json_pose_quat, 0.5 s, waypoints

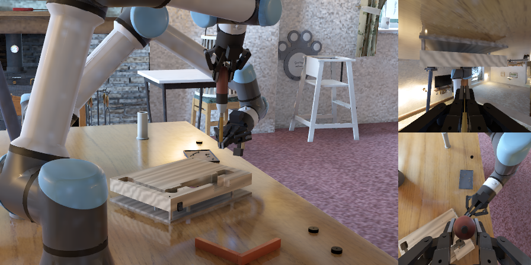R 545 116 318, 3 47 -88, 100 -7 0, 33. L 563 140 111, -69 -69 -23, 71 -70 -1, 2. Camera -56 -1439 525, 32 92 -22, 95 -32 2
{"right": {"position": [0.545, 0.116, 0.318], "rotation": [0.165, -0.710, -0.662, -0.176], "gripper": 0.033}, "left": {"position": [0.563, 0.140, 0.111], "rotation": [0.235, 0.724, 0.304, -0.573], "gripper": 0.002}}

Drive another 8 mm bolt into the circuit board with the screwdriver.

{"right": {"rotation": [0.162, -0.711, -0.661, -0.176], "gripper": 0.023}, "left": {"gripper": 0.017}}
